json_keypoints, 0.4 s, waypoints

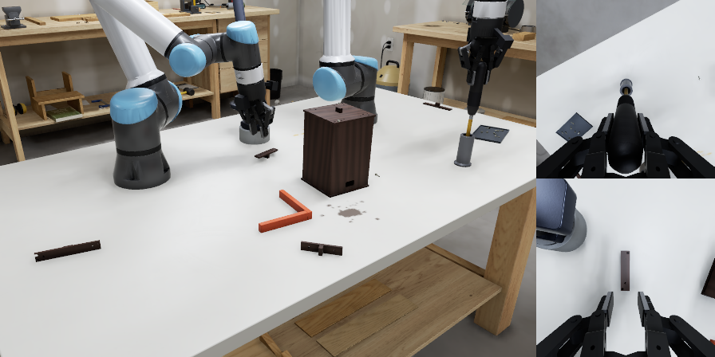R 156 -99 102, -4 20 -98, 98 19 0, 34. L 534 357 258, 2 0 -100, -42 -91 -1, 33. Camera 1212 -871 544, -72 55 -42, 61 79 0
{"right": {"points": [160.7, -123.1, 219.3, 129.2, -103.8, 101.9, 182.5, -93.6, 101.9]}, "left": {"points": [531.8, 356.5, 377.6, 523.0, 333.1, 257.3, 545.2, 380.9, 257.9]}}

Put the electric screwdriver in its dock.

{"right": {"points": [157.0, -118.2, 167.2, 125.7, -98.6, 49.9, 178.8, -88.4, 49.9]}, "left": {"points": [530.5, 354.9, 319.6, 523.6, 335.5, 199.4, 542.1, 375.2, 199.9]}}
